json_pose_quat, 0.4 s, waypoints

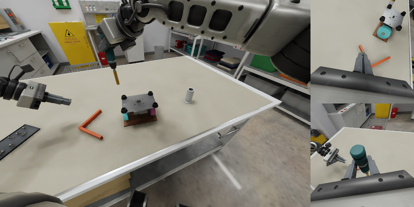R 472 266 327, 30 81 -50, 94 -34 0, 31. L 365 462 128, 51 -51 -70, -70 -72 1, 3. Base. Head 13 42. Camera 122 19 417, 73 17 -67, 22 -98 0
{"right": {"position": [0.472, 0.266, 0.327], "rotation": [0.286, -0.710, -0.497, -0.410], "gripper": 0.031}, "left": {"position": [0.365, 0.462, 0.128], "rotation": [0.151, 0.854, -0.345, 0.360], "gripper": 0.003}, "base": [0.000, 0.000, 0.000], "head": [0.224, 0.728]}

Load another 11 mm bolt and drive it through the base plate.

{"right": {"rotation": [0.287, -0.709, -0.497, -0.410], "gripper": 0.021}, "left": {"position": [0.421, 0.384, 0.142], "rotation": [0.285, 0.715, -0.478, 0.423], "gripper": 0.000}, "head": [0.222, 0.729]}
